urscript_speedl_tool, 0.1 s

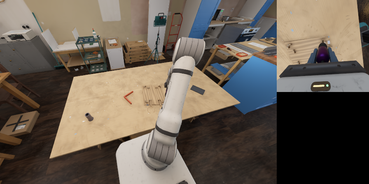R 280 659 593, 4 100 1, -1 1 -100, 35. Base. Head -19 48. Camera 824, 0 74 67, 100 0 0

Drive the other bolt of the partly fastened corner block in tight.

speedl(in_tool([0.000, 0.000, 0.005, 0.00, 0.00, 0.00]), a=5)
rq_move(254)
set_base([0.000, 0.000, 0.00])
set_head([0.00, 0.00])
